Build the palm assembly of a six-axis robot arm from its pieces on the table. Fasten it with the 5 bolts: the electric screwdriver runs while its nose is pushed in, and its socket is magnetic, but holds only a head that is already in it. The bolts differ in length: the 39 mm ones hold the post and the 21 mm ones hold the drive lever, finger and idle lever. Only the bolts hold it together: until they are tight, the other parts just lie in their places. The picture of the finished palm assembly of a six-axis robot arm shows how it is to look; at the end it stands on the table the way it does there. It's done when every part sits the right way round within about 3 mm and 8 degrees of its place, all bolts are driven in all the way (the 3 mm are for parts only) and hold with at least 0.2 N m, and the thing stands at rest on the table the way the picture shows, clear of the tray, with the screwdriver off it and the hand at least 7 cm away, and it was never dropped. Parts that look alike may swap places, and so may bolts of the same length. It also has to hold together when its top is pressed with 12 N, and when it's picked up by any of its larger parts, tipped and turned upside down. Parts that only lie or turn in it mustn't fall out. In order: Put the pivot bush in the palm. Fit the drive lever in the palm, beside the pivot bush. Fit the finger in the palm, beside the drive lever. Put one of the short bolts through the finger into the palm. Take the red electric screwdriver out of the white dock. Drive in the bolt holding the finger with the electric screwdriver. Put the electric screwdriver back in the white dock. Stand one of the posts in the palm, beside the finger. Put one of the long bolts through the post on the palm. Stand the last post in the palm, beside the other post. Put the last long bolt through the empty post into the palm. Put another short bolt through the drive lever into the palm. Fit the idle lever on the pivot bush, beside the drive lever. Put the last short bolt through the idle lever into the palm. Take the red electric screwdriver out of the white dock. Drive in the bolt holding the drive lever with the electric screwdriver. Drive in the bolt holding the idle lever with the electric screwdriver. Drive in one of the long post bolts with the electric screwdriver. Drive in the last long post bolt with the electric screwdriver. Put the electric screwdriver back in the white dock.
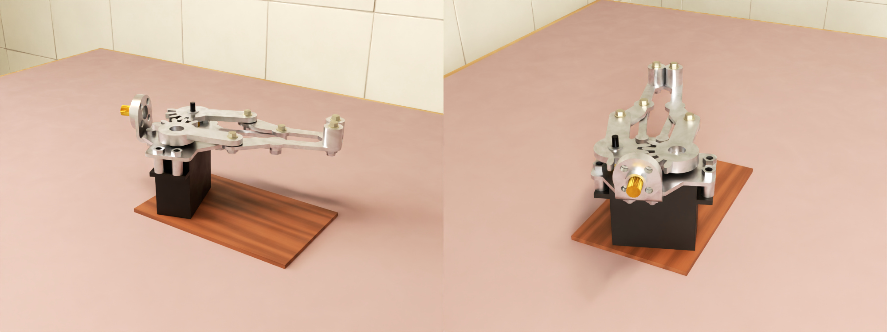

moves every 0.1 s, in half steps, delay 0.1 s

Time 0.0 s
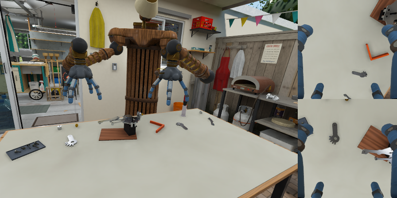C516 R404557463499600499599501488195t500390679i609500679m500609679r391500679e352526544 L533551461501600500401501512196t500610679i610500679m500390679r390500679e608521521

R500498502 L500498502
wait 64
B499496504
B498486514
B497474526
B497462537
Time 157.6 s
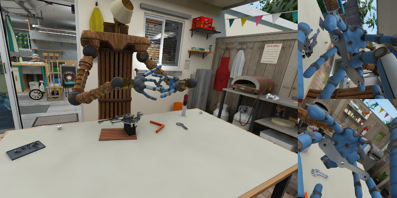C516 R518540510594503534533515407151t500413679i627500672m500584679r384500677e364582524 L519542512404507472509415449020t500519663i615500677m500479663r385500677e572563633

Lm502512491
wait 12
Rm500481500
hold
hold
hold
hold
hold
hold
hold
hold
hold
hold
Lt500498499m501506496
Lt500501500m500499500
hold
Lt500502500m500498500
Lt500503500m500498500
Lt500504500i504500498m500497500r496500498
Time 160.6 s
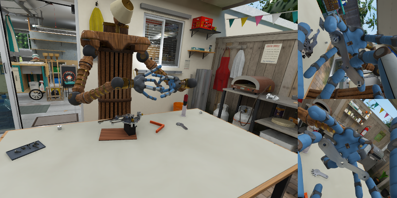C516 R518540510594503534533515407151t500412679i627500672m500583679r384500677e364582524 L519542512404507472509415449024t500521663i615500677m500478663r385500677e572563633

Lt500508500i515500492m500492500r484500492
Lt500507500i517500491m500494500r479500489
Li517500490r484500490
Li515500489r486500490
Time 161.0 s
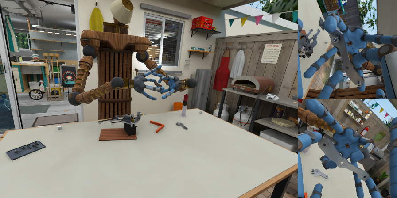C516 R518540510594503534533515407151t500412679i627500672m500583679r384500677e364582524 L519542512404507472509415449037t500528663i627500671m500472663r371500670e572563633

Li513500490r489500492
hold
Li505500496r496500497
hold
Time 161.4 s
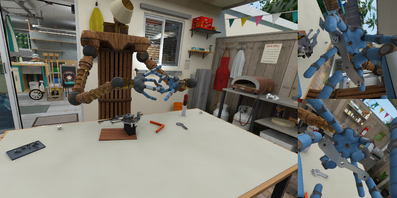C516 R518540510594503534533515407151t500412679i627500672m500583679r384500677e364582524 L519542512404507472509415449040t500530663i645500659m500471663r355500659e572563633

L510498506r499500499
L528496512
R487498497 L539496515
R469498491 L539496515r498500498
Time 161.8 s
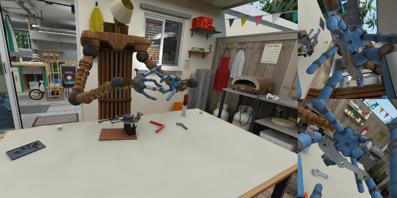C516 R518540510594503534533515407151t500412679i627500672m500583679r384500677e364582524 L523542513404507472509414449040t500530663i646500658m500471663r355500659e572562634

R452502483504500507500e468494496 L525496510
R441508478509500520500 L507496504
R439516472512502530500
R444520473515502533500
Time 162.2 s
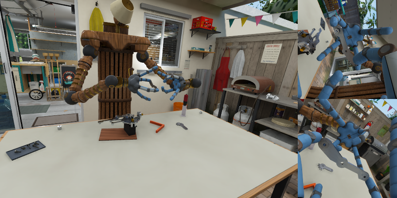C516 R507542505594511533531522407151t500412679i627500672m499583679r384500677e357581524 L528542515404507472509414449040t500530663i646500658m500471663r356500659e573561635

R450522475515504535500m501482500
R454524474515506535500
R457524476513506534500e467450459
R459522477513506534500
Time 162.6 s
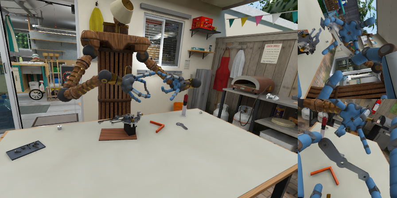C516 R497549499590531532519540410151t500412679i627500672m500583679r384500677e349574517 L528542515404507472509414449040t500530663i646500658m500471663r356500659e573561635

R462522479513508534500
R464522478513510534500
R466522480513512534500
R466522480511514534500
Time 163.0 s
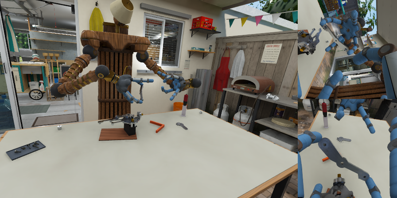C516 R489555494582549530500551414151t500412679i627500672m500583679r384500677e343563510 L528542515404507472509415449040t500530663i646500658m500471663r356500659e573561635

R466522480510514532500
R466522480510514532500e492448467
R466522480508516533500
R468522481508518533500
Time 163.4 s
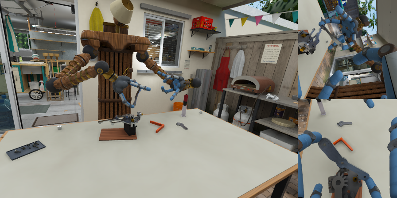C516 R481561489570566526477556420151t500412679i627500672m500583679r384500677e340553503 L528542515404507472509415449040t500530663i646500658m500471663r356500659e573561635

R468522481508518531500
R466520482506518532500
R466522482504520532500
R466524482504520532500
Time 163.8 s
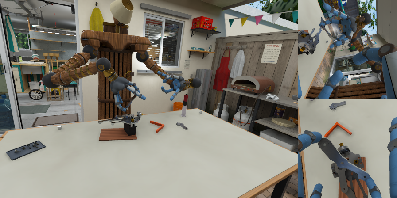C516 R474567484556580521453551428151t500412679i627500672m500583679r384500677e339544498 L528542515404507472509415449040t500530663i646500658m500471663r356500659e573561635

R466522480503522530500e509456477
R468524479501522529500
R466526480501522529500
R466524480499524529500
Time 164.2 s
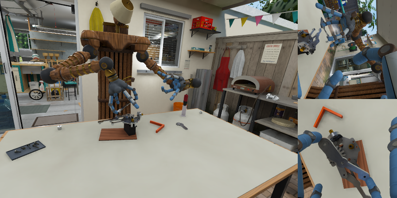C516 R467573479539591515431540440151t500412679i627500672m500583679r384500677e340535493 L528542515404507472509415449040t500530663i646500658m500471663r356500659e573561635

R464526478497524530500
R464528478497524530500e518468483
R461530475497524528500
R458530473497524528500
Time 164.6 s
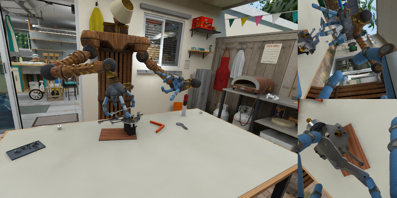C516 R459580473520598508414522454151t500412679i627500672m500583679r384500677e343529490 L528542515404507472509415449040t500530663i646500658m500471663r356500659e573561635

R456534474494524526500
R458538473492522525500m500482499e513486493
R466540480494516518500
R478536487t500512501
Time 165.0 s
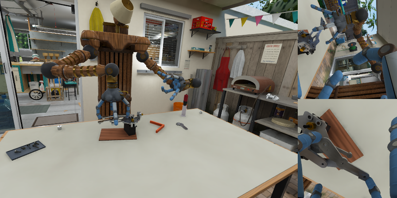C516 R449588467503600502405503470151t500412679i627500672m500583679r384500677e346526488 L528542515404507472509415449040t500530663i646500658m500471663r356500659e573561635

R488524495
R494508501498500500500
R497500503
L499498502
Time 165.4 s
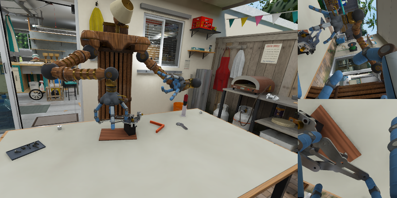C516 R447593466501600502404501472151t500412679i627500672m500582679r384500677e345528489 L528542515404507472509415449040t500530663i646500658m500471663r356500659e573561635

hold
Rm499483500
hold
hold
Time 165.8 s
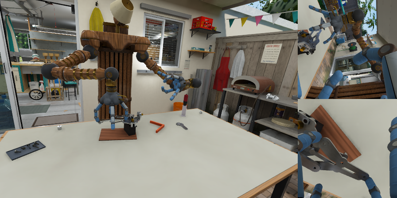C516 R447593466500600502404501471151t500412679i627500672m500582679r384500677e345528489 L528542515404507472509415449040t500530663i646500658m500471663r356500659e573561635

Rm501483500
hold
hold
Rm500483500
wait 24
R498502500498498499500
R496508501496498499500
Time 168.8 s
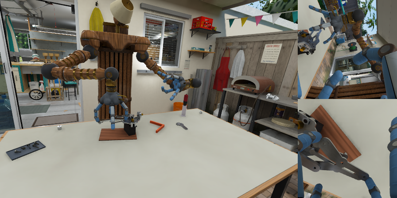C516 R447593466500600502404501471151t500412679i627500672m500582679r384500677e345528489 L528542515404507472509415449040t500530663i646500658m500471663r356500659e573561635

R496512501494496500500
R496510499494496500500
R496508499496498499500e498498500
R496508501
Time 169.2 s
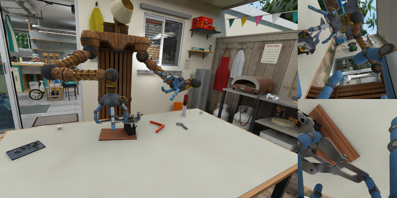C516 R447595465501600497405500469151t500412679i627500672m500582679r384500677e344529490 L528542515404507472509415449040t500530663i646500658m500471663r356500659e573561635

R498508500
R498506500
R498502500
R498502500t500512500m501485500
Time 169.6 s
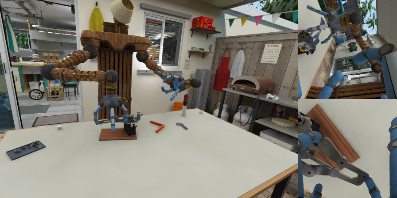C516 R447597465501600497405500469151t500412679i627500672m500582679r384500677e344529490 L528542515404507472509415449040t500530663i646500658m500471663r356500659e573561635

Rt500505500i501500500m500493500
R497502503t500499500m500501500
hold
Rt500498500i500500501m500501500
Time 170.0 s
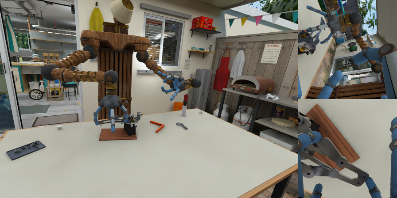C516 R447598465501600497405500469153t500411679i627500672m500583678r384500677e344529490 L528542515404507472509415449040t500530663i646500658m500471663r356500659e573561635

Ri500500501m500502500
Rt500497501i499500501m500504500
Rt500497501
Rt500495500i509500494m500507500r486500493
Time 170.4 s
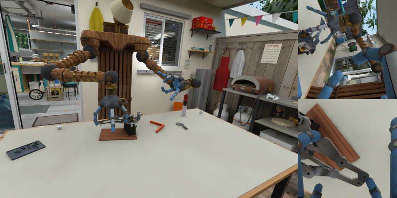C516 R447598465501600497405500469158t500408679i627500673m500586679r384500677e344529490 L528542515404507472509415449040t500530663i646500658m500471663r356500659e573561635

Rt500495499i513500490m500509500r479500489
Ri512500491r480500488
Rt500497499i509500492r487500490
Rt500497499r495500496
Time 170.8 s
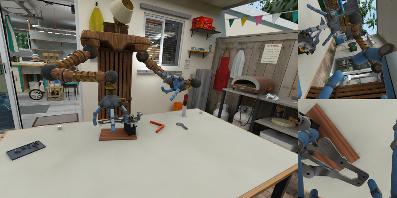C516 R447598465501600497405500469172t500403679i636500666m500595679r364500666e344529490 L528542515404507472509415449040t500530663i646500658m500471663r356500659e573561635

Ri505500496r494500495
Rt500497499i505500496
Rt500500501r497500497
Rt500502500i505500496r494500495
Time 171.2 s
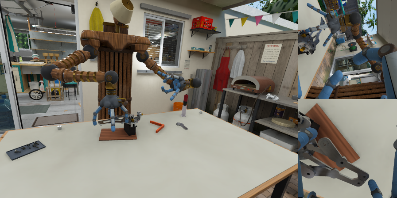C516 R447598465501600497405500469176t500401678i640500663m500596679r362500664e344529490 L528542515404507472509415449040t500530663i646500658m500471663r356500659e573561635

Rt500504500r493500494
Ri503500497r491500492
Rt500501500r495500496
Ri503500497r496500496
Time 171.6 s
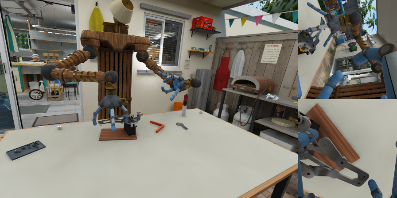C516 R447598465501600497405500469173t500404679i643500660m500596679r358500661e344529490 L528542515404507472509415449040t500530663i646500658m500471663r356500659e573561635

Ri504500496r498500498
hold
Ri505500496
hold
